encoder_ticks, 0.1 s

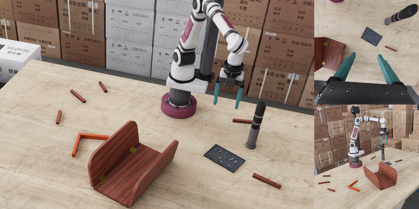R joints -35 13 89 -27 92 8, 309 219 298, 0 0 -100, 1 100 0, 69. Camera 1606 227 1195, -79 -16 -59, -25 97 7
1646,2201,3066,1736,3091,2144,69

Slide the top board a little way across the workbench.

1697,2207,3063,1732,3072,2114,60
